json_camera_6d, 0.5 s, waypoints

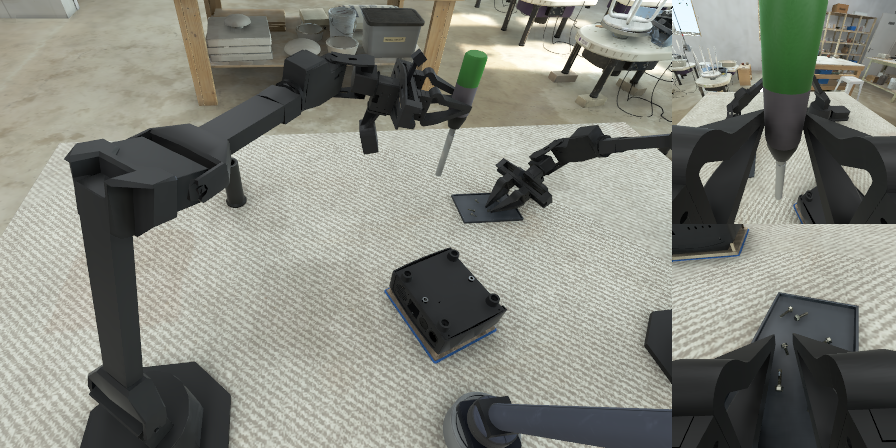R 375 -41 898, -75 64 13, -46 -66 60, 16. L 191 -184 575, 98 18 13, -4 72 -69, 32. Camera 625, 5 -68 -73
{"right": {"position": [0.375, -0.041, 0.898], "rotation": [-0.475, -0.389, -0.789, -0.457, -0.658, 0.599], "gripper": 0.016}, "left": {"position": [0.191, -0.184, 0.575], "rotation": [0.217, -0.670, -0.710, -0.036, 0.721, -0.692], "gripper": 0.032}}

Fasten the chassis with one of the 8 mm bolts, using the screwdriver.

{"right": {"position": [0.377, -0.060, 0.879], "rotation": [-0.473, -0.386, -0.792, -0.459, -0.659, 0.596], "gripper": 0.020}, "left": {"position": [0.191, -0.184, 0.575], "rotation": [0.218, -0.671, -0.709, -0.036, 0.720, -0.693], "gripper": 0.028}}
